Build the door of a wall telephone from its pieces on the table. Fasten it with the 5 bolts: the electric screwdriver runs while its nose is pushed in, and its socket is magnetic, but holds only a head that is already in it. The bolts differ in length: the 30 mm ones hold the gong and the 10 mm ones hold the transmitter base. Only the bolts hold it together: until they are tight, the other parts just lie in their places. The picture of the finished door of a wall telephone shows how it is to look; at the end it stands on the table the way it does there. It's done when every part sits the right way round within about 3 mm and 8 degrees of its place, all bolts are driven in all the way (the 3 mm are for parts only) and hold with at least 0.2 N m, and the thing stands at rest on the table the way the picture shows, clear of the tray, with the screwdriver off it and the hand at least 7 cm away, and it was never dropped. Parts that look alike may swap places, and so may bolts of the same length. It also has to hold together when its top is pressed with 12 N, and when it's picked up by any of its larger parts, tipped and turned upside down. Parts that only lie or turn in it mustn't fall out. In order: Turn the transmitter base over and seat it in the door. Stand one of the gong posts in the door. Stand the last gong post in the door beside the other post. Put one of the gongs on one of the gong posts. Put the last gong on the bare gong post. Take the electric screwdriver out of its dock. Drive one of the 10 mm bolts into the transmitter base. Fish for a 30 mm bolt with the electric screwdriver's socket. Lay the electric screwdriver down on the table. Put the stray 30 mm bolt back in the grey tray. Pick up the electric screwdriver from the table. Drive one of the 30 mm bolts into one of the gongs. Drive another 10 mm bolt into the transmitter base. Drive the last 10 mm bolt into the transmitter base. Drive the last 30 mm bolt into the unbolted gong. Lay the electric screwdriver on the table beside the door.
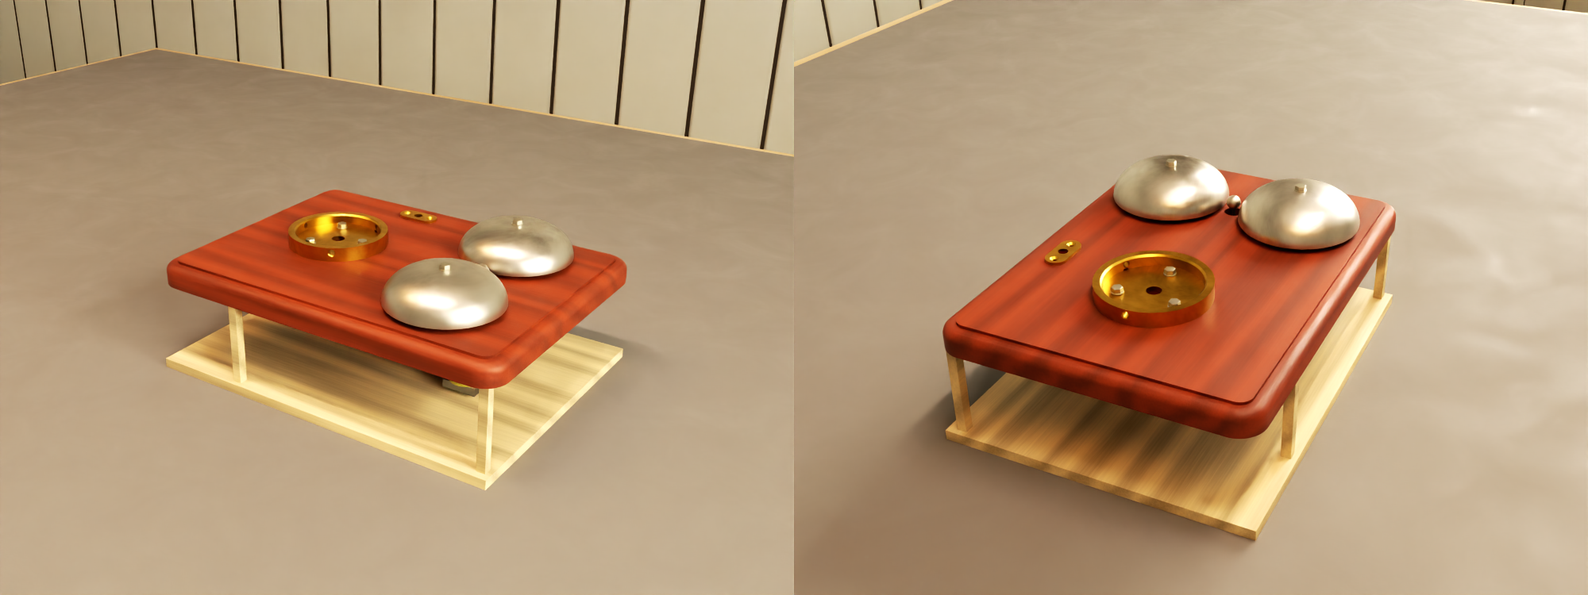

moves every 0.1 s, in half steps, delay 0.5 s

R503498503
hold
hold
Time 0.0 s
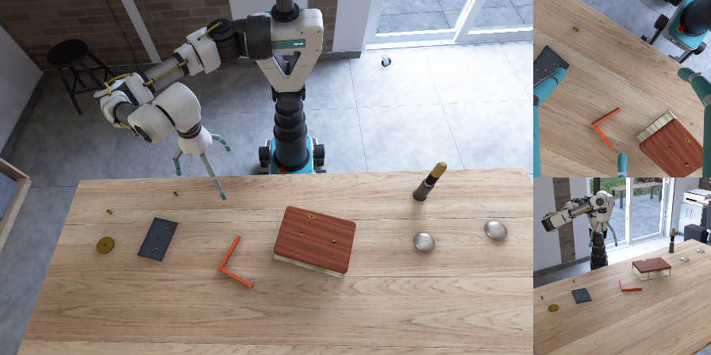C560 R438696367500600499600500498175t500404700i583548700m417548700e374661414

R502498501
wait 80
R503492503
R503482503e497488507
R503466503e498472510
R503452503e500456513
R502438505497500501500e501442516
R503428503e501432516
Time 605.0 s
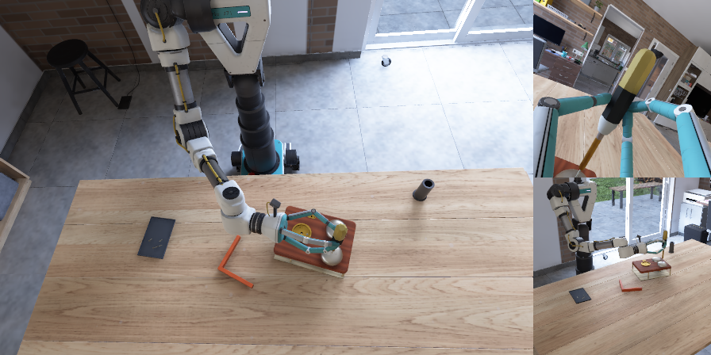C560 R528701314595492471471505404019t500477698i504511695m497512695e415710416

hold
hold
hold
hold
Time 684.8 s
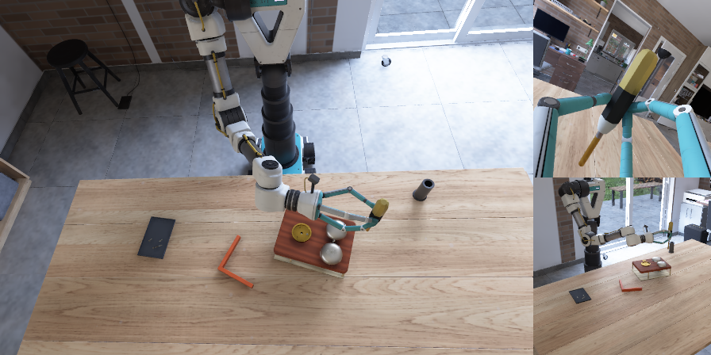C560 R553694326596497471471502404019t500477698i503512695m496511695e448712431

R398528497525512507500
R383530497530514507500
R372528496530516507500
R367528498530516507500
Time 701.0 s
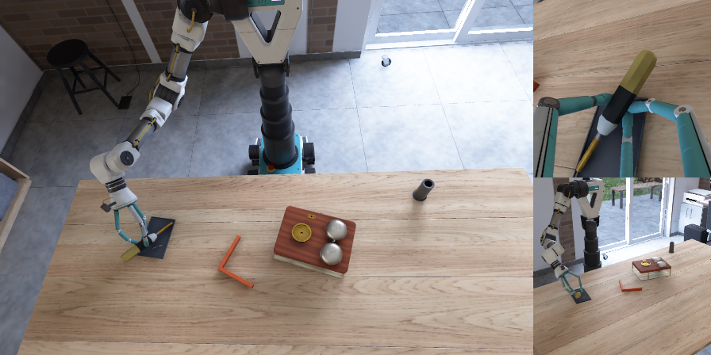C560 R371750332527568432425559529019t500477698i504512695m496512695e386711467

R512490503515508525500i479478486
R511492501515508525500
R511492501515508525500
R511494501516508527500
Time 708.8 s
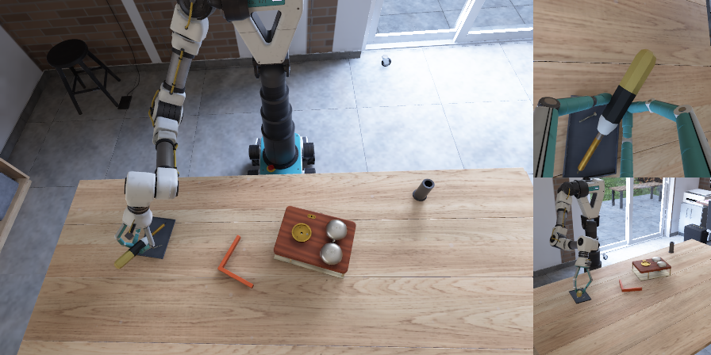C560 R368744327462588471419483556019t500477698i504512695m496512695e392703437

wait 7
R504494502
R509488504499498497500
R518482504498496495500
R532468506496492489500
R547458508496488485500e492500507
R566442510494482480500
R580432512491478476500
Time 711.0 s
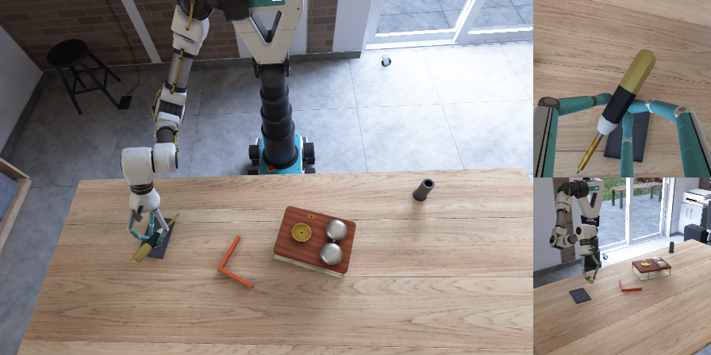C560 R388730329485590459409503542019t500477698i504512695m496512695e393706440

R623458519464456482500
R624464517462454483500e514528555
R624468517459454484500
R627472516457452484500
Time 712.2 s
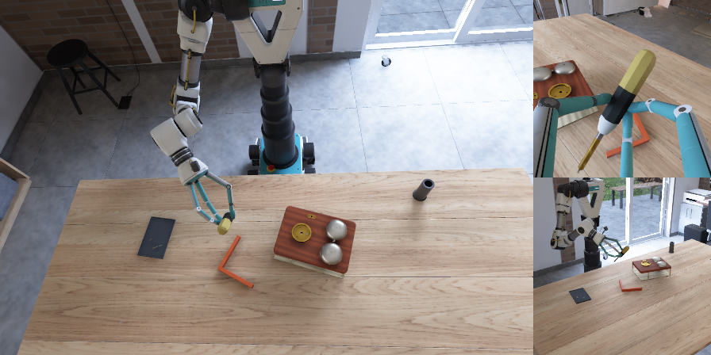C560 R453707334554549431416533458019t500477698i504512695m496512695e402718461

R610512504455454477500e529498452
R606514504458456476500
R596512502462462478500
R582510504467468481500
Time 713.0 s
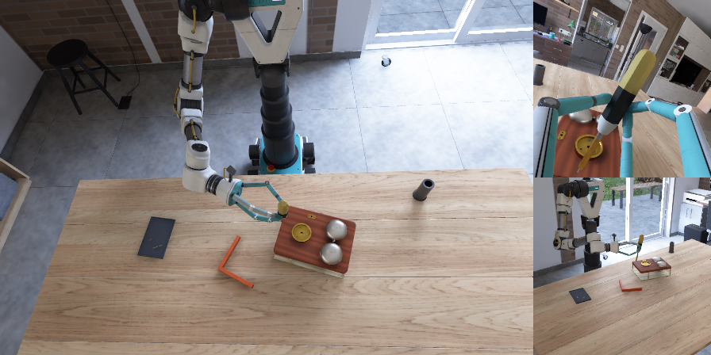C560 R491706337589505455455512412019t500477698i504512695m496512695e406718457

hold
R503496503
hold
hold
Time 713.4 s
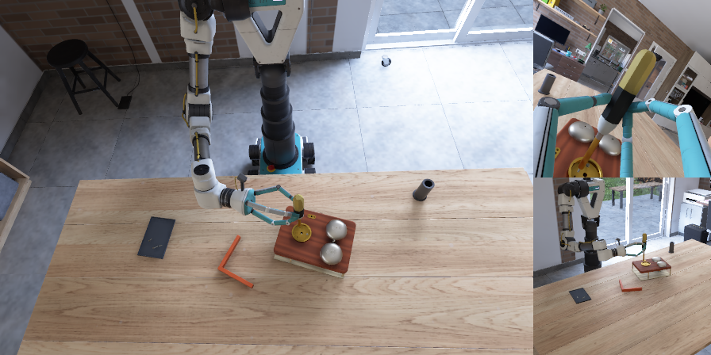C560 R503707338595491470470501405019t500477698i503512695m496512695e415718449

hold
hold
hold
hold
hold
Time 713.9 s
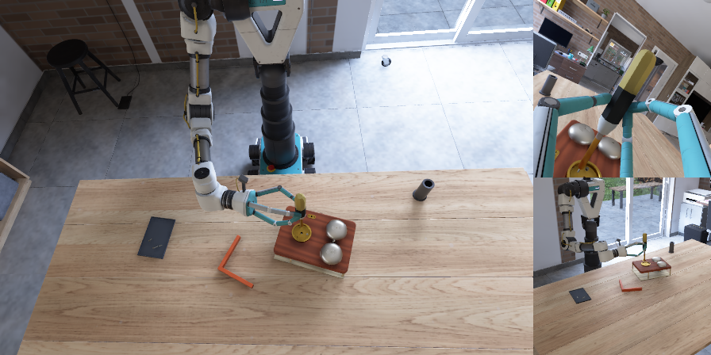C560 R504707338595489472472499404019t500477698i504512695m496512695e417718448

R504500502501500503500
R504502502
R504504502502500505500
R503506503502500505500
R501504503502500505500
R501504503502500505500
hold
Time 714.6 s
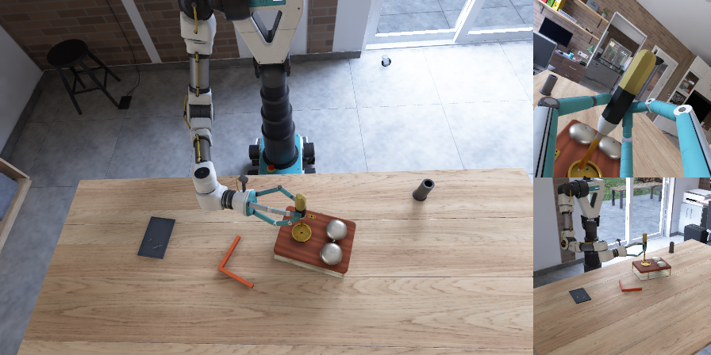C560 R505708338596490472472499404019t500477698i504512695m496512695e417718448

R503498503
hold
hold
hold
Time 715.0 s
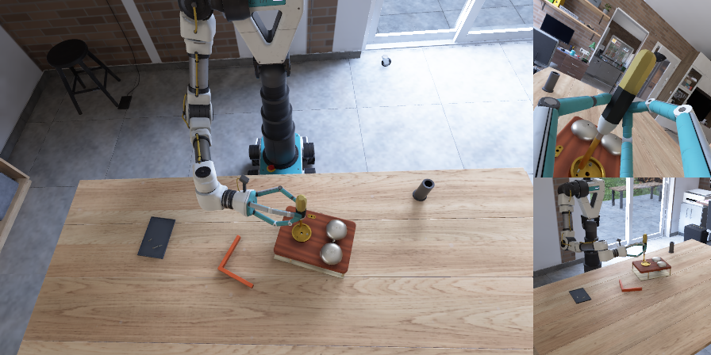C560 R505709338596493472472500404019t500477698i503512695m496512695e416718448

hold
hold
hold
hold
R502496501
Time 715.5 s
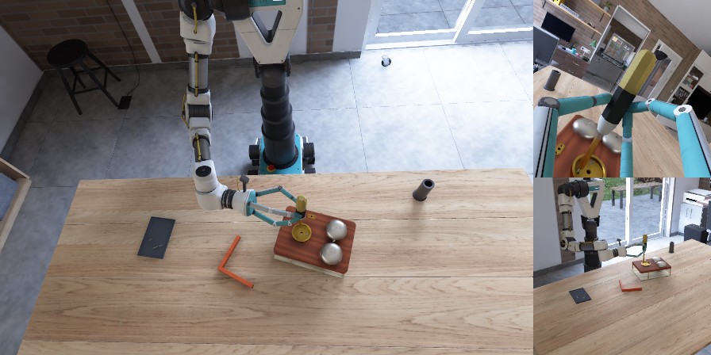C560 R505710338596494472472500404019t500477698i504512695m496512695e415718448

R503498499
hold
R503500499
R502500501
R502502501
hold
R501502503
R501502503
R501502503
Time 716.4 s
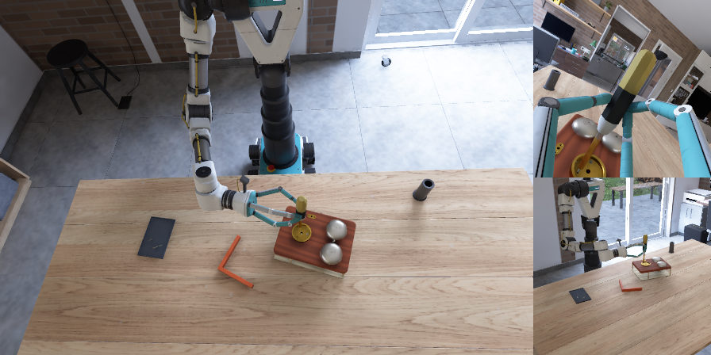C560 R505710338596494472472500404019t500477698i504512695m496512695e415718448

R504502502
R504502502
R504504502
hold
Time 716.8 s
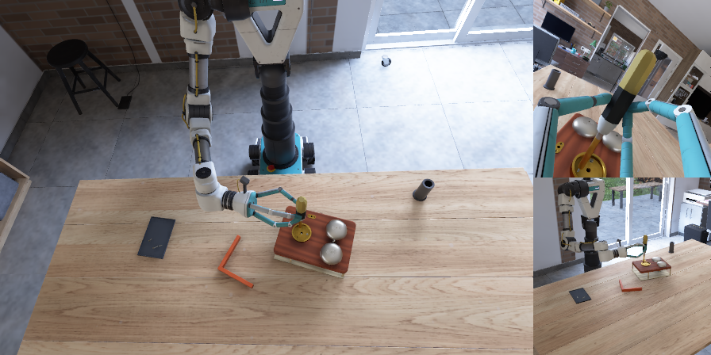C560 R505711338596494472472500404019t500477698i503512695m496512695e415718448

R501502503
R501504503
R502496501
hold
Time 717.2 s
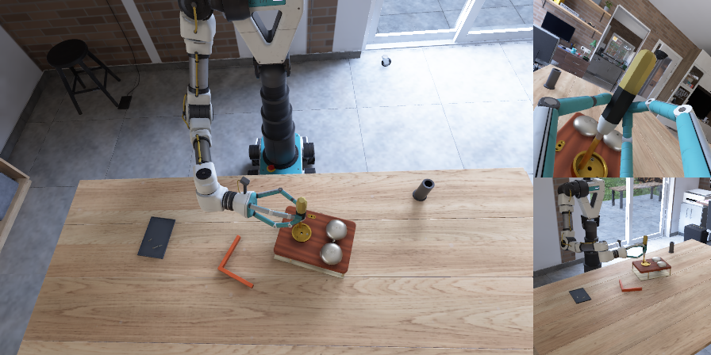C560 R505712338596494472472500404019t500477698i503512695m496512695e416718448

hold
hold
hold
R503498503
hold
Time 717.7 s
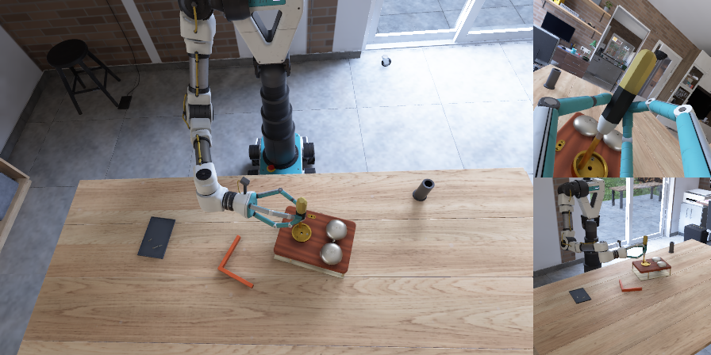C560 R505712338596494472472500404019t500477698i504512695m496512695e416718448

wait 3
R501500503
R501504503
hold
R501506503
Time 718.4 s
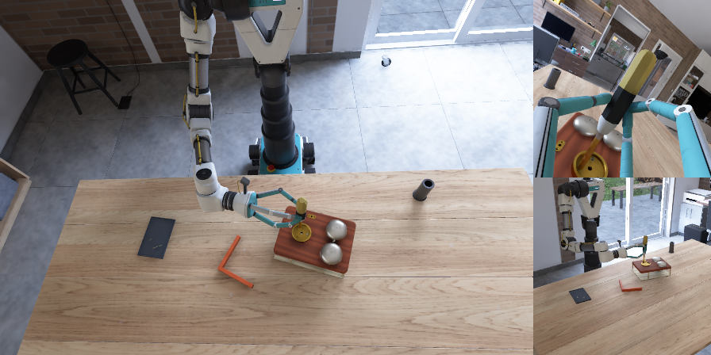C560 R505712338596494472472500404019t500477698i504512695m496512695e416718448

hold
R502506501
hold
hold
hold
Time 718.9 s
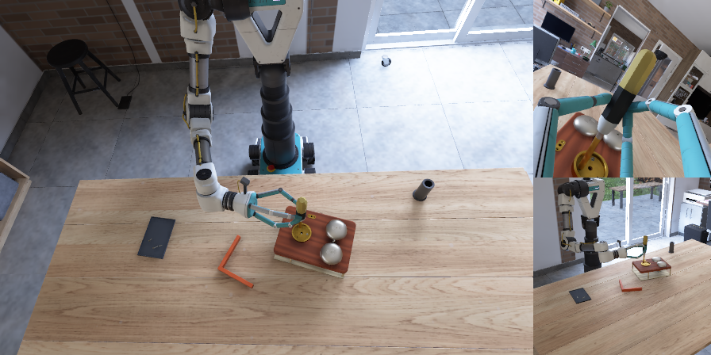C560 R505712338596494472472500404019t500477698i504512695m496512695e416718448

R501506503
hold
hold
hold
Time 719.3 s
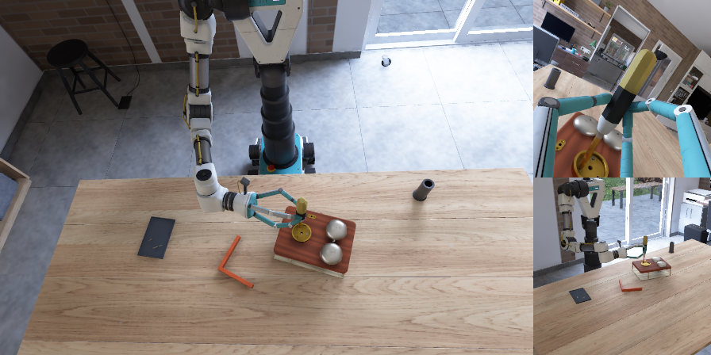C560 R505712338596494472472500404019t500477698i504512695m497512695e416718448

R501506503
hold
hold
R502506501
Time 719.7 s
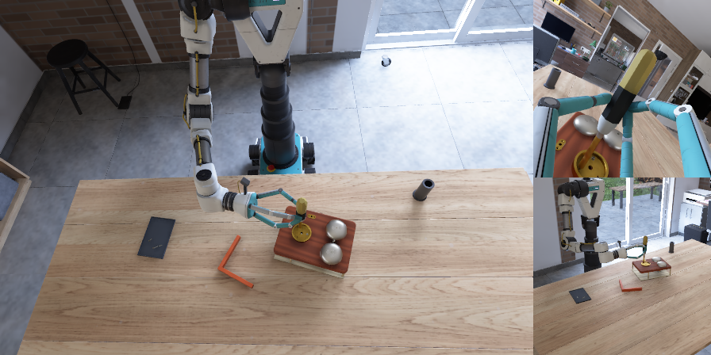C560 R505713338596494472472500404019t500477698i504512695m497512695e416718448

hold
R502506501
R501506503
hold
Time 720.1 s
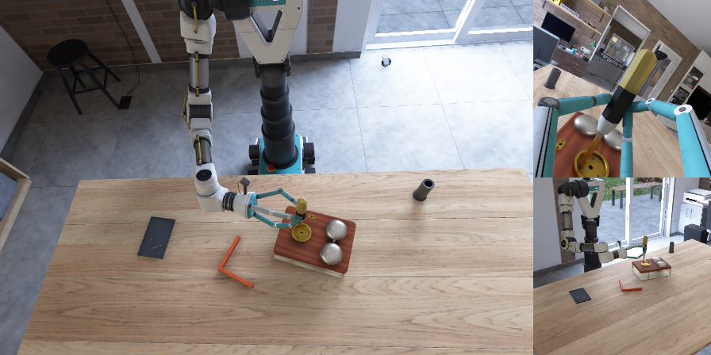C560 R505713338596494472472500404019t500477698i504512695m497512695e416718448

R501506503
hold
R501508503
hold
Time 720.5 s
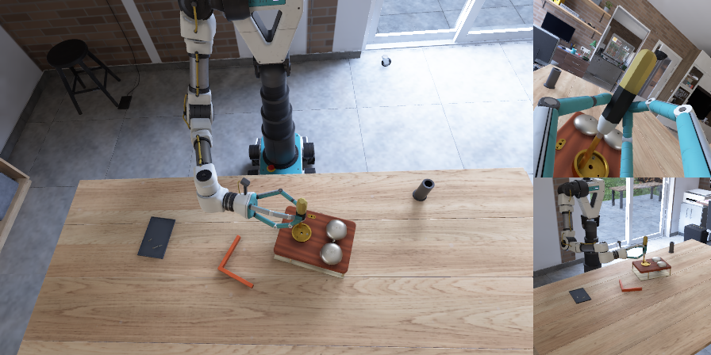C560 R505713338596494472472500404019t500477698i504512695m497512695e416718447

hold
hold
hold
hold
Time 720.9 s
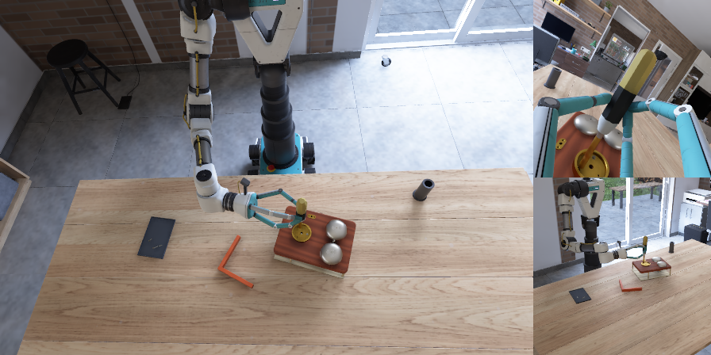C560 R505713338596493472472500404019t500477698i504512695m497512695e416718448

R504506502
hold
R502508501
hold
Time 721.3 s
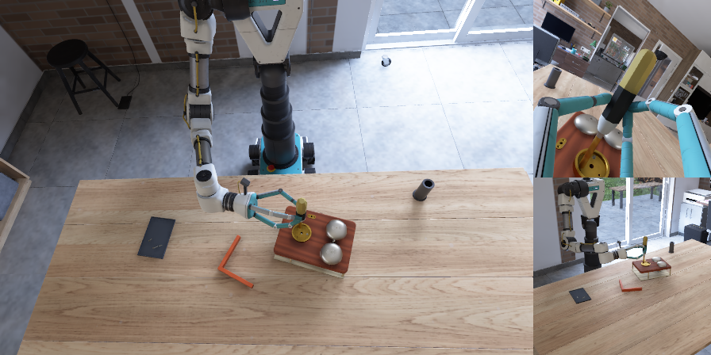C560 R505713338596493472472500404019t500477698i504512695m497512695e416718448

R501506503
hold
hold
R501506503
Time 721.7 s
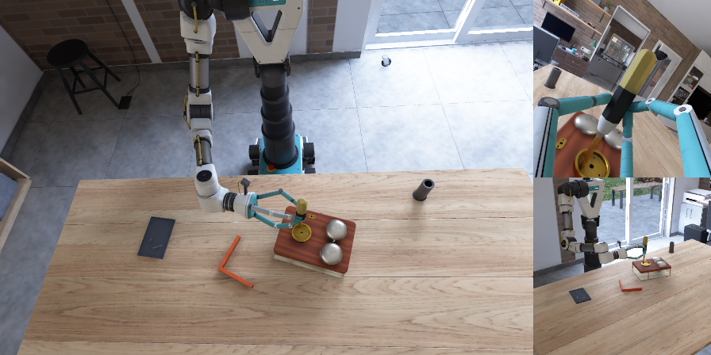C560 R505713338596493472472500404019t500477698i504512695m497512695e417718448

R501508503
Rt500530490i478475484m522475485
R502506501i478477486m520477487
hold
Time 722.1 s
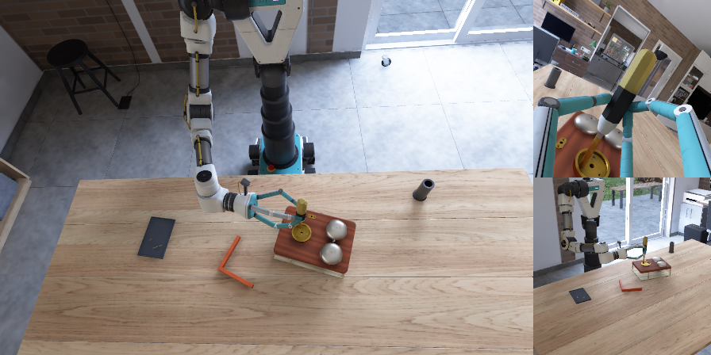C560 R505714338596493472472500404019t500477698i504512695m497512695e417718448

Rt500532488i479478486
hold
hold
hold
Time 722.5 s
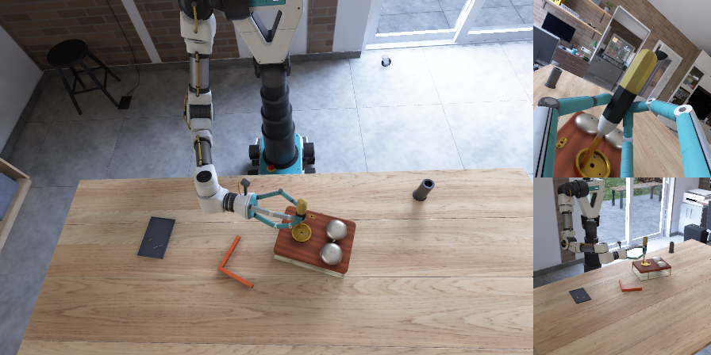C560 R505714338596493472472500404019t500477698i504512696m497512695e417718447

hold
Re516504503
hold
hold
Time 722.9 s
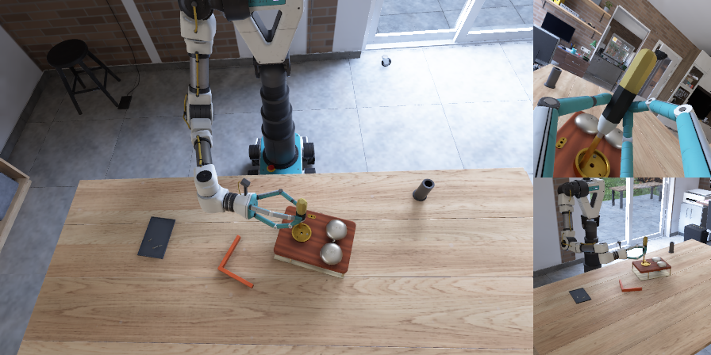C560 R505714338596493472472500404019t500477698i504512695m497512695e417718448

hold
R501504503
R501500503
R501494503
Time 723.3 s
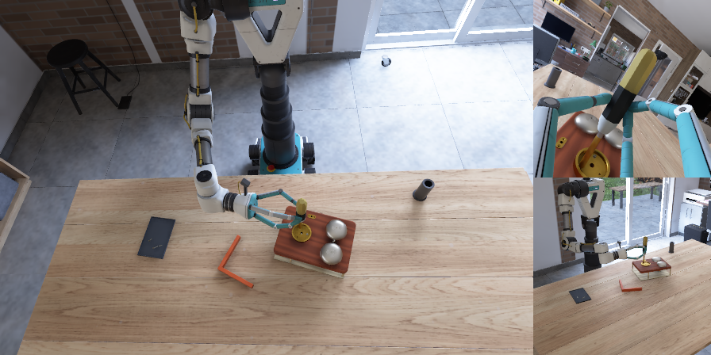C560 R505714338596494472472500404019t500477698i504512695m497512695e417718448

R501486503
R502480501
R504472502i479478487
R504468502m521479487
R503474503
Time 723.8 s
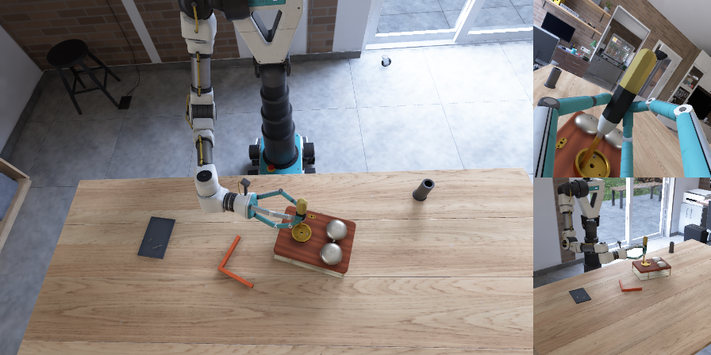C560 R505714338596493472472500404019t500477698i504512695m497512695e419719448

hold
hold
hold
hold
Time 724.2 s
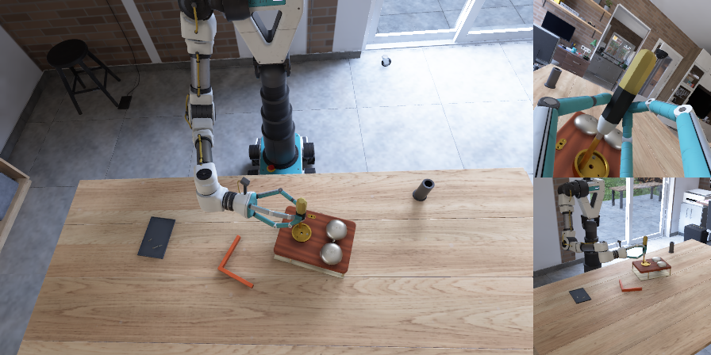C560 R505712338596494472472500404019t500477698i504512695m496512695e418719448

hold
hold
hold
hold
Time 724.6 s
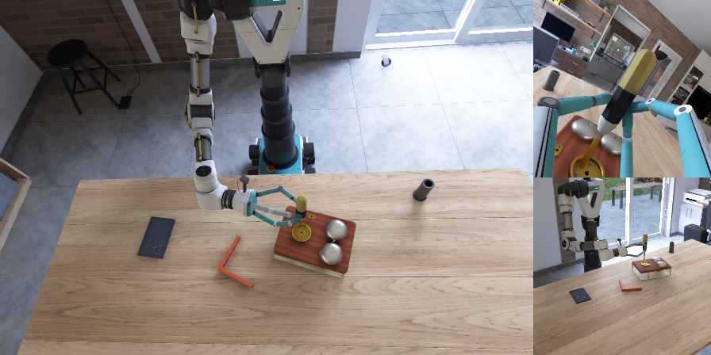C560 R505709338596494472472500404019t500477698i504512695m496512695e417718448

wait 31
R501496503
R495494502502502501500
R484494501504506502500
R467492500510512502500
R448490498514516502500
R429486496521524503500
R413484493526528505500
R400484494531532505500
R391484492531534503500
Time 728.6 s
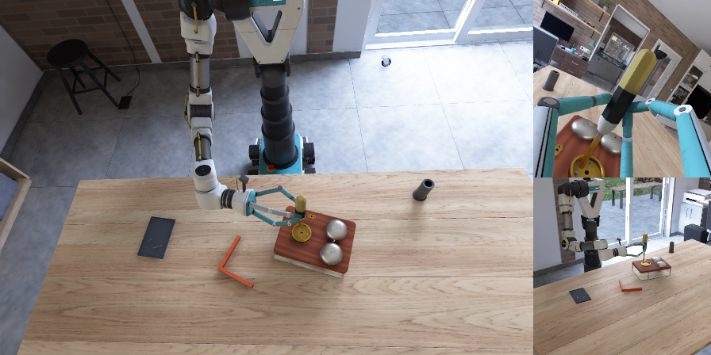C560 R504709337596495471471501404019t500477698i504512695m496512695e417718448

R388488490532536502500
R386490490532538502500
R384492489533538500500e467496544
R384496489533538500500
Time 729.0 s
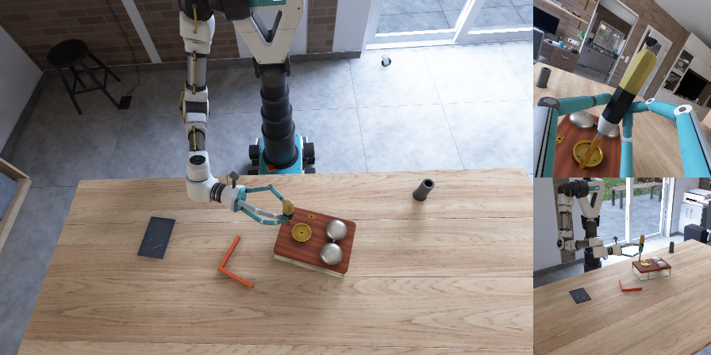C560 R493708336592500460460510409019t500477698i504512695m496512695e410719455

R381500487532538497500
R380502484532538497500
R375506485533536495500
R373508484533536495500
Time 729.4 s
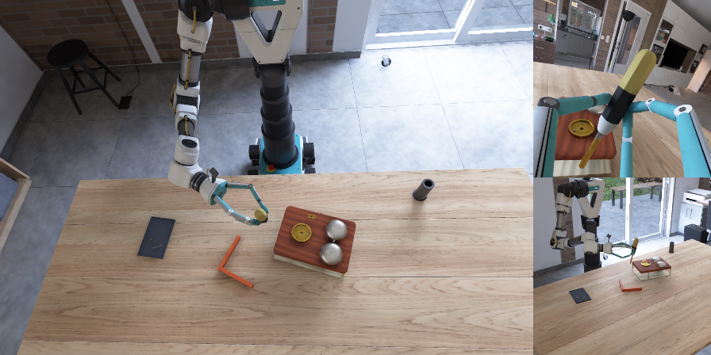C560 R474707333582511444443525422019t500477698i504512695m496512695e401718463

R371512485532536493500
R371516485532534493500
R371520485532532493500
R371522483529530494500
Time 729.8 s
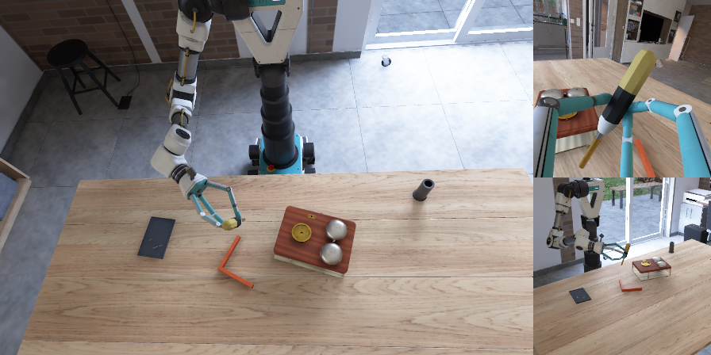C560 R454708330569522431429538441019t500477698i504512695m496512695e397717469

R372526481529530494500
R372530481529528494500
R374534482527526493500
R374538482527524493500
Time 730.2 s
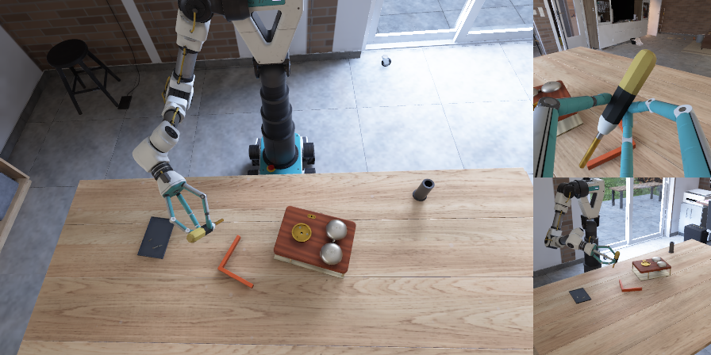C560 R432711327555533424421550464019t500477698i504512695m496512695e394716470

R377542481525522494500
R377544481525522494500
R379548482524520496500
R380552483524518496500
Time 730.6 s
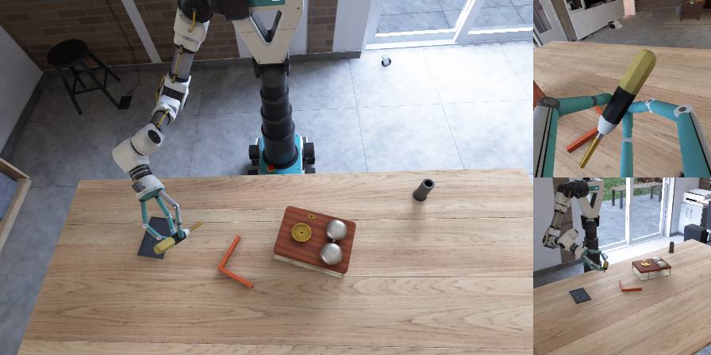C560 R410717324544544422419558487019t500477698i504512695m496512695e389713467

R382556483521518497500
R384560484521518497500
R390562485519516498500
R398560487519514498500
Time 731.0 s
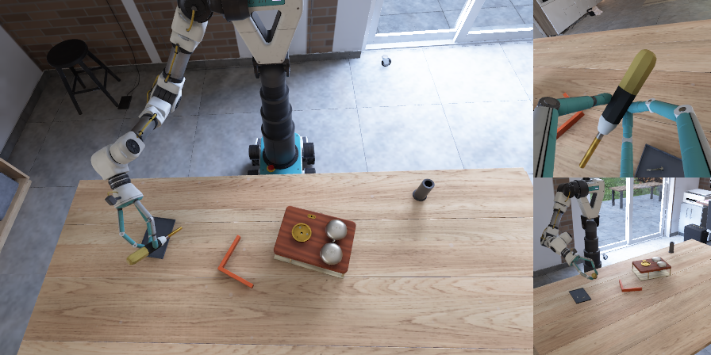C560 R388725320537554424421562506019t500477698i504512695m496512695e384709462

R411556488516512499500m520478488
R425546492513512500500
R445534495i479479487
R464522497506506501500m520478487
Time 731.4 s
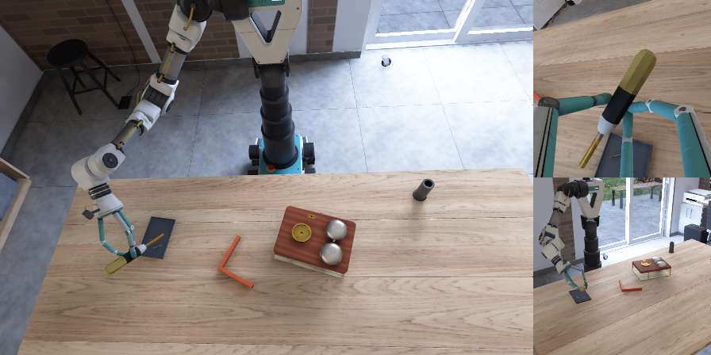C560 R368735317531562428425562521019t500477698i504512695m496512695e380703455

R480510500i479478487
R493502501
hold
hold
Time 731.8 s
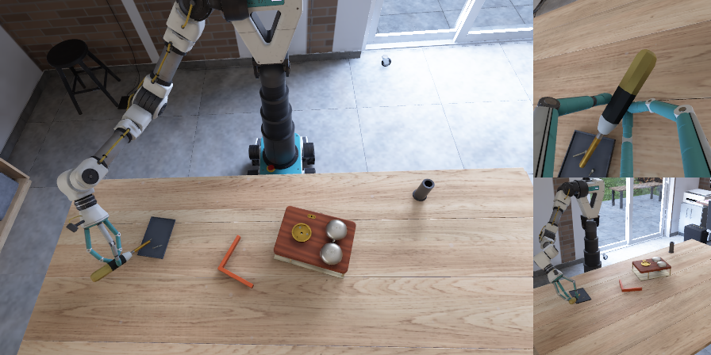C560 R352746315528568433428561532019t500477698i504512695m496512695e377697446

hold
hold
R503494503499500502500
R503494503
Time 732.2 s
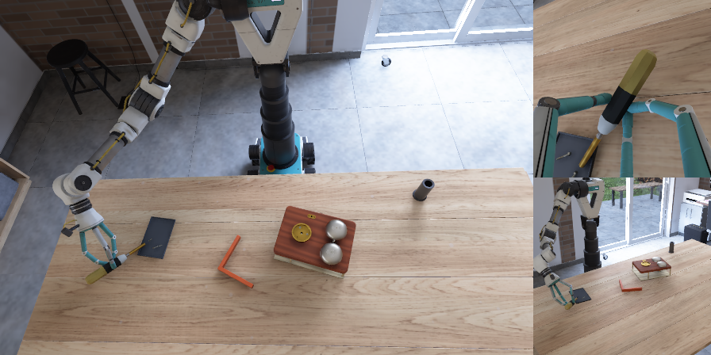C560 R347749315526570434429560536019t500477698i504512695m496512695e377694442

hold
hold
hold
hold
hold
